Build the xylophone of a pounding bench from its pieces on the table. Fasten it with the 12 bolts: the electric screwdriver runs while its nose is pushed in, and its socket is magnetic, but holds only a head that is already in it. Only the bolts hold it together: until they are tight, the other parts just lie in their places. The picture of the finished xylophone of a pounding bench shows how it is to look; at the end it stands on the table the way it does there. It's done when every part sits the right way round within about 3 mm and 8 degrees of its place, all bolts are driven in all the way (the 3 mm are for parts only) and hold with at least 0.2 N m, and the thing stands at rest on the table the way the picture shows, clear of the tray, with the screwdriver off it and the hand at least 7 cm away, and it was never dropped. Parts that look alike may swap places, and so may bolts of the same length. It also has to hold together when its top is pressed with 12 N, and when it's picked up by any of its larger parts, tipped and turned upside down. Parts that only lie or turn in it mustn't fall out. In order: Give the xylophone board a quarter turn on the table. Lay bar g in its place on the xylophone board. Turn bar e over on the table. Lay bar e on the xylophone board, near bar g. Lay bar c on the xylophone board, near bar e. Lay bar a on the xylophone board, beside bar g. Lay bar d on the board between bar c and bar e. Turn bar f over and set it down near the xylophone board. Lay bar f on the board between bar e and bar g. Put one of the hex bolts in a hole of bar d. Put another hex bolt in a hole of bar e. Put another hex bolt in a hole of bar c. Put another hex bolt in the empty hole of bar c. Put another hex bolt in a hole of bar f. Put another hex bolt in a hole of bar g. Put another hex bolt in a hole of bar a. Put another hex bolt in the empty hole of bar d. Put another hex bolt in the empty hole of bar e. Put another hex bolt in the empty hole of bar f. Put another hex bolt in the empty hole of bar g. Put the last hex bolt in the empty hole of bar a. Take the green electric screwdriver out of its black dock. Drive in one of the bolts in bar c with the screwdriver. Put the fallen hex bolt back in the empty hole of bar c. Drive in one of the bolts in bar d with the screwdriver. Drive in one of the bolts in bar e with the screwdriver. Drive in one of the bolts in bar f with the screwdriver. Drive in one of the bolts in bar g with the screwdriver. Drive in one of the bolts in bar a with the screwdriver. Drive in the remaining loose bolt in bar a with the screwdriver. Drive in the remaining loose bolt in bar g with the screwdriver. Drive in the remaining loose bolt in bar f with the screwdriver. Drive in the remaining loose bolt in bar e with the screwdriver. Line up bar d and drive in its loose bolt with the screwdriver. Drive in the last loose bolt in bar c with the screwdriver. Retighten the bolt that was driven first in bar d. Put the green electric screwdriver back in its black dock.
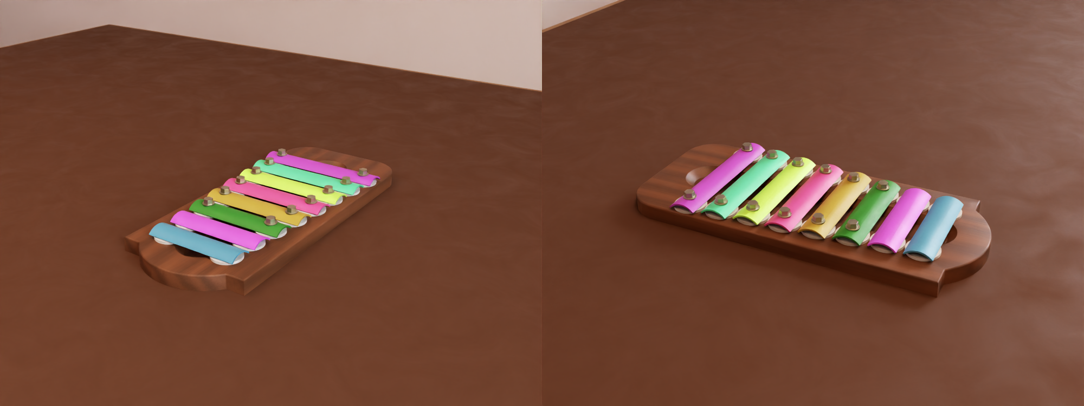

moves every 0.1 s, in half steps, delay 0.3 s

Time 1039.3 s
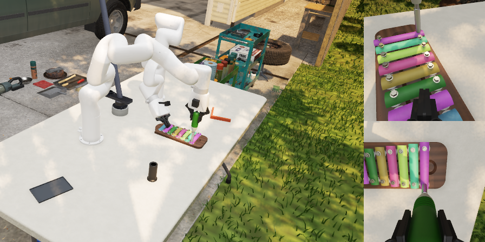C529 R544709630500600501591501458035e443618612 L509741659558557442429499429000e489614740

R499512498
hold
R498512501
hold
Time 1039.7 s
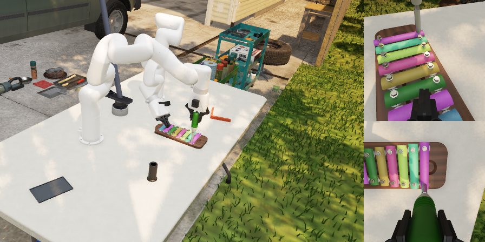C529 R544709630500600501591501458035e443618612 L509741659558557442429499429000e489614740

R498512501
hold
hold
R499514498
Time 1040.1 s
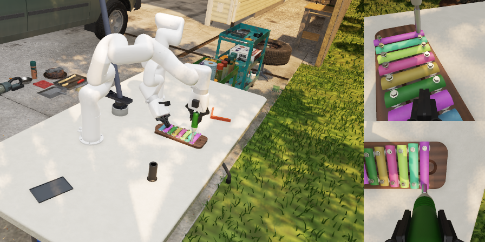C529 R544710630500600501591501458035e443618612 L509741659558557442429499429000e489614740

hold
R499516498
hold
hold
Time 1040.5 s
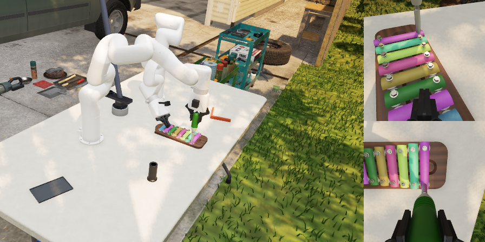C529 R544710630500600501591501458035e443618612 L509741659558557442429499429000e489615740

hold
hold
hold
hold
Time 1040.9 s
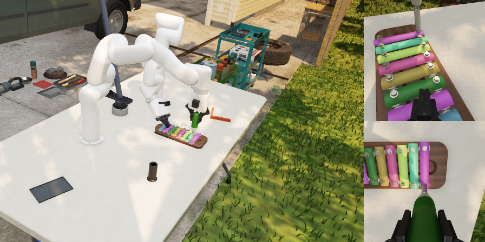C529 R544710630499600501591501458035e444618612 L509741659558557442429499429000e489615740

hold
hold
hold
hold
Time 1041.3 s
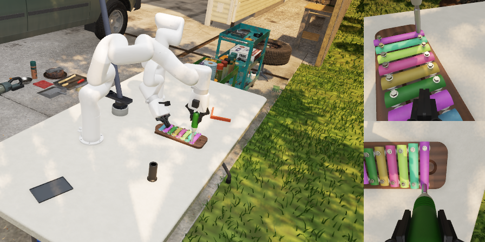C529 R544710630499600501591501458035e444618612 L509741659558557442429499429000e489615740

hold
hold
hold
hold
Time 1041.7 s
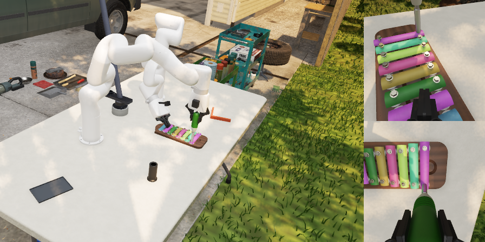C529 R544710630499600501591501458035e444618612 L509741659558557442429499429000e489615740

hold
hold
hold
hold
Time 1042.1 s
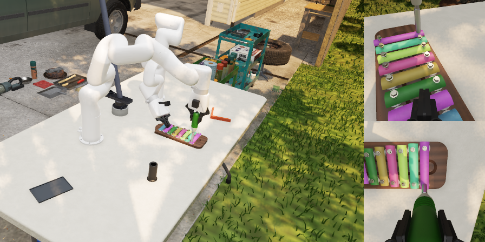C529 R544710630499600501591501458035e444618612 L509741659558557442429499429000e489615740

hold
hold
hold
hold
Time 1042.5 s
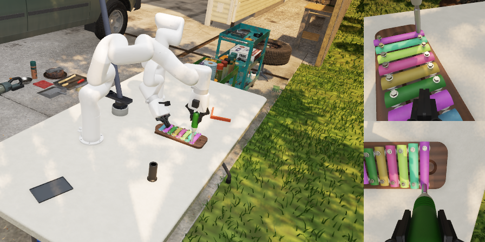C529 R544710630499600501591501458035e444618612 L509741659558557442429499429000e489615740

hold
hold
hold
hold
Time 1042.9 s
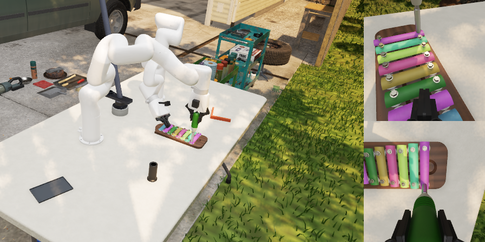C529 R544710630499600501591501458035e444618612 L509741659558557442429499429000e489615740

hold
hold
hold
hold
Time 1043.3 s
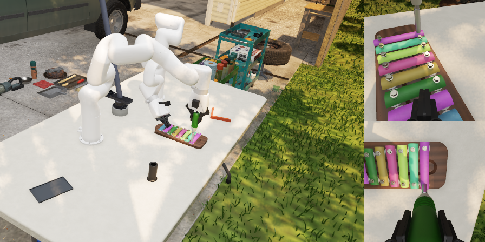C529 R544710630499600501591501458035e444618612 L509741659558557442429499429000e489615740

hold
hold
hold
hold
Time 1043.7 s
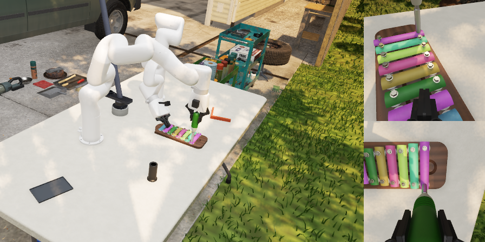C529 R544710630499600501591501458035e444618612 L509741659558557442429499429000e489615740

hold
hold
hold
hold
